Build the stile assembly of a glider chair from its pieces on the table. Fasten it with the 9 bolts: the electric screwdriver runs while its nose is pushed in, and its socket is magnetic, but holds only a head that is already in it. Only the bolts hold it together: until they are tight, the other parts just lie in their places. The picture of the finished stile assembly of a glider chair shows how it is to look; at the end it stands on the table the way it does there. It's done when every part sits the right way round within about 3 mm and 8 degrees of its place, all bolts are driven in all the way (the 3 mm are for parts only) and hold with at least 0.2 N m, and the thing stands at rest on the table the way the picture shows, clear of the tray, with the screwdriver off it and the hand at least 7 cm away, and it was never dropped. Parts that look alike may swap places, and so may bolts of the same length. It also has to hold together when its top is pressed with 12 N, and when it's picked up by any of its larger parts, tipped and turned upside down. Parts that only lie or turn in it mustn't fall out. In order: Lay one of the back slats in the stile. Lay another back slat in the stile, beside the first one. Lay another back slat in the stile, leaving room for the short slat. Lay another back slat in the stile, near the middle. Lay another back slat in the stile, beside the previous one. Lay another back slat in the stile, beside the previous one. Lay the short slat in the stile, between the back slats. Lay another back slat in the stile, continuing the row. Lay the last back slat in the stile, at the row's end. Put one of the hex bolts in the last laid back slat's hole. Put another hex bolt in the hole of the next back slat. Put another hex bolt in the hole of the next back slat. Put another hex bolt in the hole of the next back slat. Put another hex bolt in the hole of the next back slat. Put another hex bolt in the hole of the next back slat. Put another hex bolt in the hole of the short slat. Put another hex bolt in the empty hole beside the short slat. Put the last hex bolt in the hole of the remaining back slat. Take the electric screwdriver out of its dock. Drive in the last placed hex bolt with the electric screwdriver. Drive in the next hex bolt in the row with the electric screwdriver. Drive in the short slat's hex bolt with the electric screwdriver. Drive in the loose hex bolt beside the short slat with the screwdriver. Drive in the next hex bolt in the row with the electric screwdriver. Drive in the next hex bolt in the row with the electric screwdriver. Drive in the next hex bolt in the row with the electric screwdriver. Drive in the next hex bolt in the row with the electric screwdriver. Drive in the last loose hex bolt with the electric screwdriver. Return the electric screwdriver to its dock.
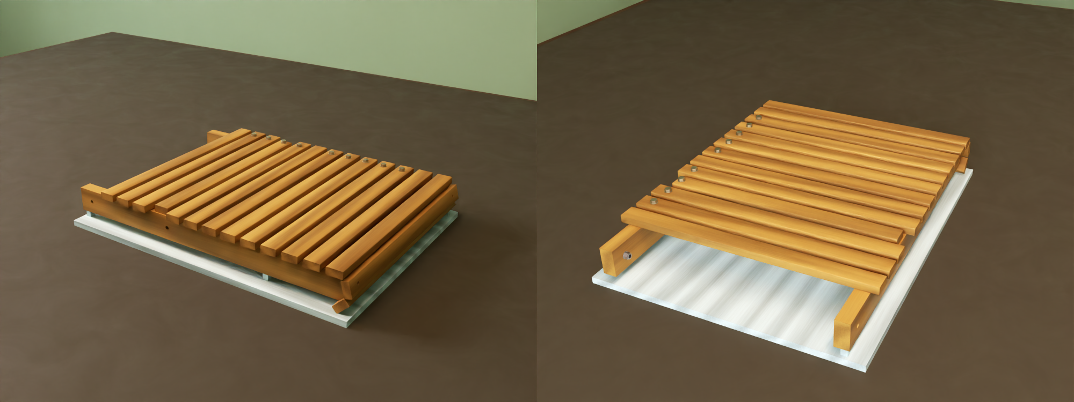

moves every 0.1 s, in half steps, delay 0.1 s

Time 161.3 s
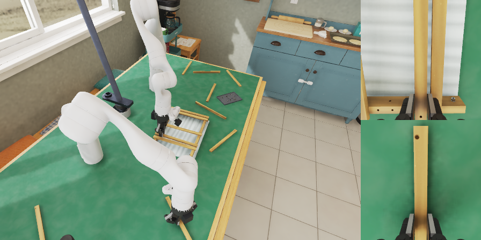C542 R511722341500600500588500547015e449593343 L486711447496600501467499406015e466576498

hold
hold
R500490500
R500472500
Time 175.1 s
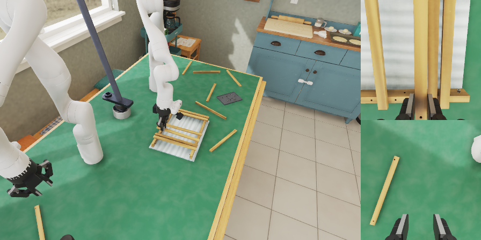C542 R392678344507599513563486576033e401551395 L488704451496600501466499406015e471571504

R440514445481546513500
R455512459486534509500
R476506475491520505500
R490504491
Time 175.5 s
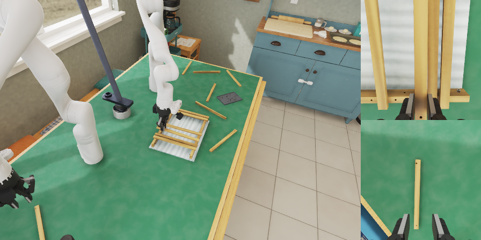C542 R380680334501600501584499554030e400552392 L488704451496600501466499406015e471571504

hold
hold
hold
hold
hold
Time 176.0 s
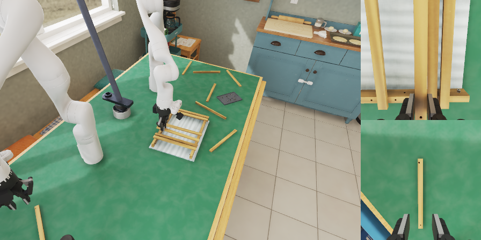C542 R380681334500600500585500553030e400552392 L488704451496600501466499406015e471571504

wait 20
R501514497 L501512502502498499500
R504532492 L501524504
R507560491 L499528504
R510578486 L500520500
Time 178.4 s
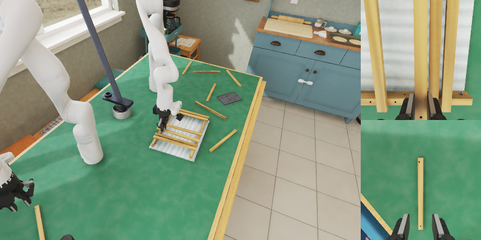C542 R380684333500600500585500553030e400553389 L488707452496600502467501406015e471572502

R510592486 L500514500
R509594484498500501500 L501512502
R510590486 L500506500
R507582489
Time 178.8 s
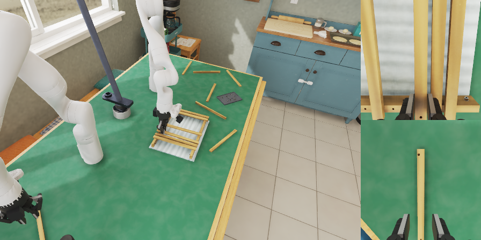C542 R382702330500600500585500553030e398559373 L488710452497600501467500406015e471573501

R504570492
R502558499
R501542502
R498526501
